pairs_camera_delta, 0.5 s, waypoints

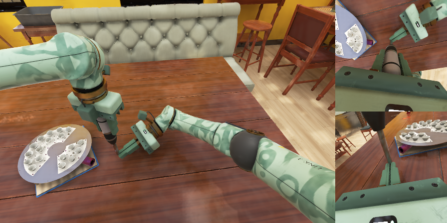R -156 145 560, -80 59 -15, -55 -60 58, 2. L -165 46 451, 0 70 72, 95 21 -21, 32. Base. Head -8 46. Camera 1304, 0 -70 -72

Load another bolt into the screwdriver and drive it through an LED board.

R: position x=+0 y=+0 z=-1 rotation rx=-0.2 ry=+0.1 rz=-0.2 grip=-2 | L: position x=+1 y=+0 z=+0 rotation rx=+0.2 ry=+23.9 rz=+24.4 grip=-10 | base forward=+0 left=+0 turn_left=+0.0 | head pan=+0.6 tilt=+0.0
